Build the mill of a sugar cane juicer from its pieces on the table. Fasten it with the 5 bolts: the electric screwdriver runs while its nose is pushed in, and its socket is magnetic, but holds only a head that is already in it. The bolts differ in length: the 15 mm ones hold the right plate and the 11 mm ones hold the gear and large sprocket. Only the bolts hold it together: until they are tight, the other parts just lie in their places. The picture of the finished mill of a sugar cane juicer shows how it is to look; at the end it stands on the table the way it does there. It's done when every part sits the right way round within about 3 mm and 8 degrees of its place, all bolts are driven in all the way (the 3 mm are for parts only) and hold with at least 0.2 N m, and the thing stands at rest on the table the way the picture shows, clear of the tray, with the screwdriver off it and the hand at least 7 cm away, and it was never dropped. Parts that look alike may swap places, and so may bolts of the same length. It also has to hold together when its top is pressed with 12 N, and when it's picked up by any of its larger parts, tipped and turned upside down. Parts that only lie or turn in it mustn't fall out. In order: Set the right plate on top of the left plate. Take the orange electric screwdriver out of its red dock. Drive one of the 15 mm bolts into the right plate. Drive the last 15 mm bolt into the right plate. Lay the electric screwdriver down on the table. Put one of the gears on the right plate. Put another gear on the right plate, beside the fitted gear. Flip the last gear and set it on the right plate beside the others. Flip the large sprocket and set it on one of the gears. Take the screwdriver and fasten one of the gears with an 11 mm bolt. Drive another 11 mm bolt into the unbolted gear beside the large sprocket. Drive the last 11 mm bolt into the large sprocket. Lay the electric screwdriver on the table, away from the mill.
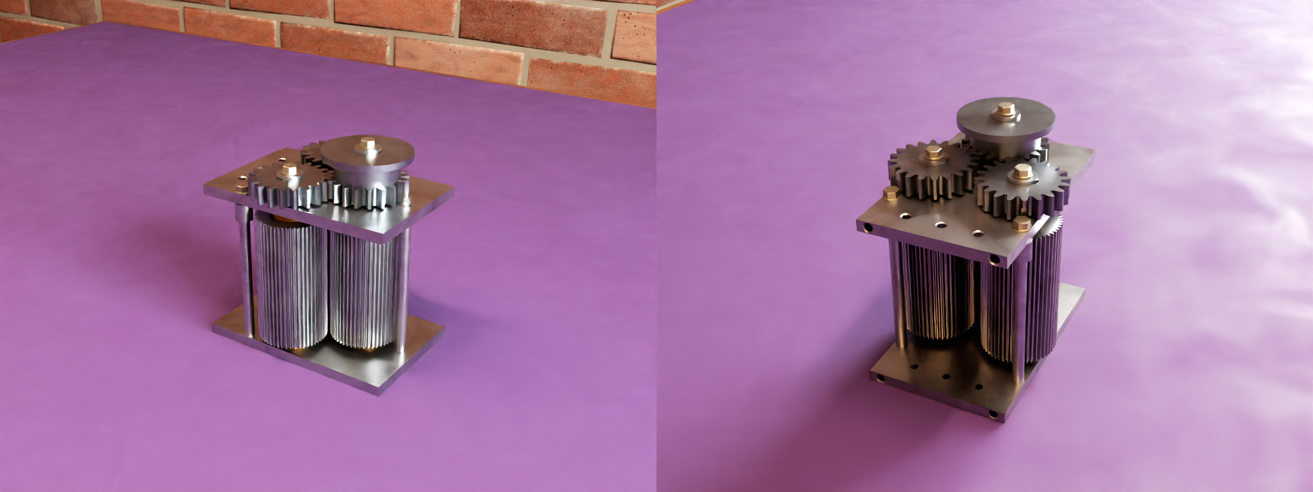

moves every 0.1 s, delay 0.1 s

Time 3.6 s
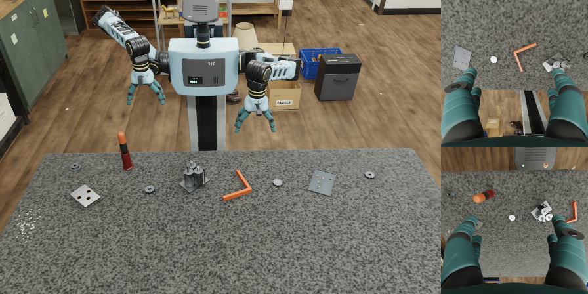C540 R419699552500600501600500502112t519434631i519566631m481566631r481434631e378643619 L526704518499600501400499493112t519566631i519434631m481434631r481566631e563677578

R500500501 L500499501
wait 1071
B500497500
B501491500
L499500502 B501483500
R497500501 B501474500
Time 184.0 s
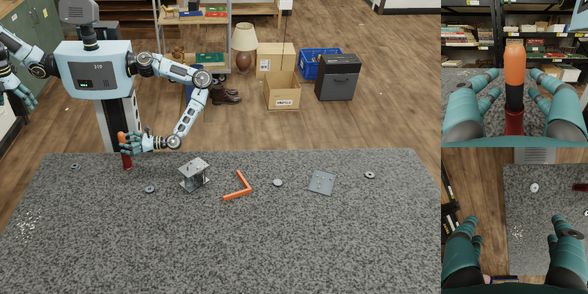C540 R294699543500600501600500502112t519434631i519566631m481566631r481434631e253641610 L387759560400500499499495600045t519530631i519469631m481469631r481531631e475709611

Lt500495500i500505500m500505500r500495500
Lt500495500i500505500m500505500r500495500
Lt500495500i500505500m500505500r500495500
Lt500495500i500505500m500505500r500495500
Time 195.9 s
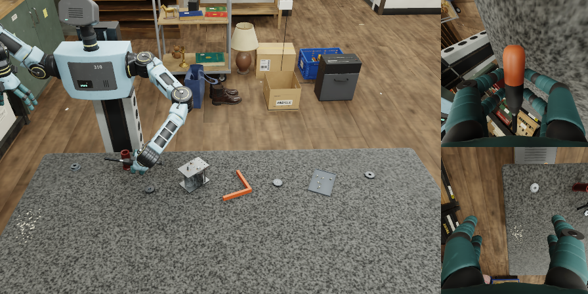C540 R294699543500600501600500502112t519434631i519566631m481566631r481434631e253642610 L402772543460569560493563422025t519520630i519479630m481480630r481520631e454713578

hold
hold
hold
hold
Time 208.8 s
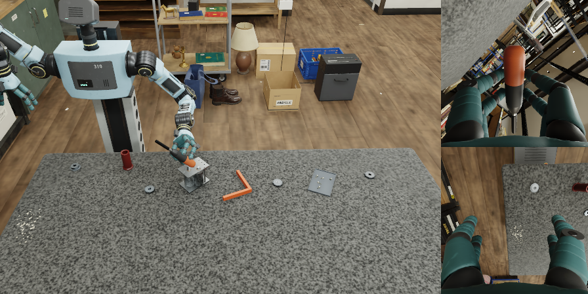C540 R295699543500600501600500502112t519434631i519566631m481566631r481434631e253641610 L459739514510510401576435501024t519520630i519479630m481479630r481520630e448750644

L540508522514482494500e489507498
L537509525516484494500
L536509527517485494500
L534509529518486494500e505495503
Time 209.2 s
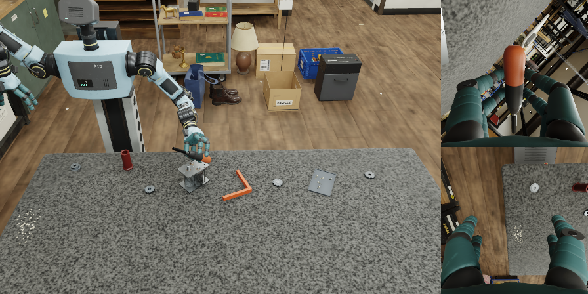C540 R295699543500600501600500502112t519434631i519566631m481566631r481434631e253641610 L474743521531525408570429504024t519520630i519479630m481479630r481520630e445752644

L533509531519487494500
L531509533520489495500
L529507534521490494500
L528505535521492494500e515487506
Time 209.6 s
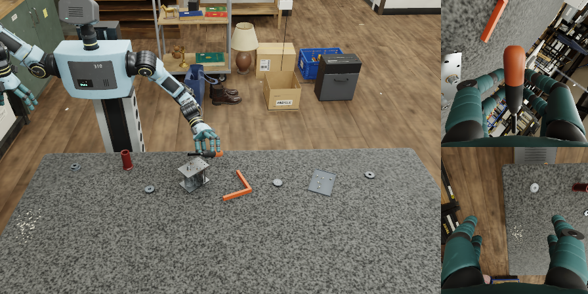C540 R295699543500600501600500502112t519434631i519566631m481566631r481434631e253641610 L486748531545542421565424497024t519520630i519479630m481479630r481520630e448750647

L526503535521493494500
L524502535522494495500
L522500535522495495500
L518498535522497495500
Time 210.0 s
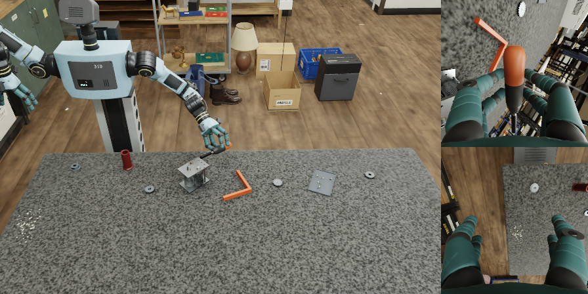C540 R295699543500600501600500502112t519434631i519566631m481566631r481434631e253641610 L496751544554557438561422482024t519520630i519479630m481479630r481520630e453745650

L515496536522498494500
L511494537523499494500
L508492536522500494500
L505491533521501494500
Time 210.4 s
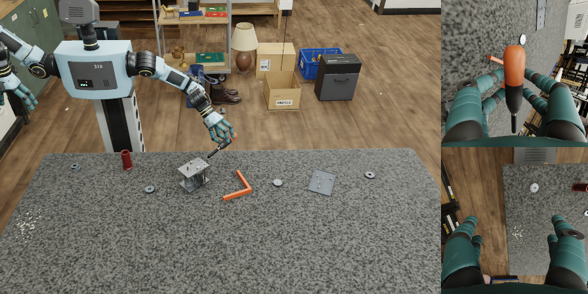C540 R295699543500600501600500502112t519434631i519566631m481566631r481434631e253641610 L502751557559567456556426463024t519520630i519479630m481479630r481520630e458738653

L503490529519501495500
L500490524516501495500
L499491518512501496500
L498494513508501497500
